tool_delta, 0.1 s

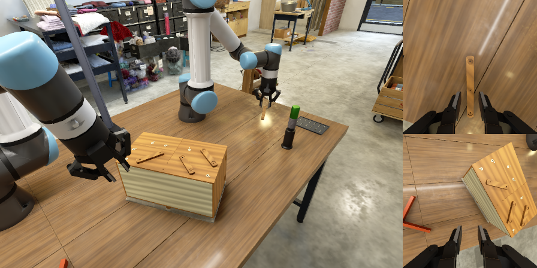R -200 345 373, 15 96 25, 74 -28 61, 29. L 324 558 1084, 0 100 0, -95 0 31, 32. Camera 619, -1 57 82, 100 3 0

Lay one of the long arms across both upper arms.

R505462482495499495500 L500500500500500500500
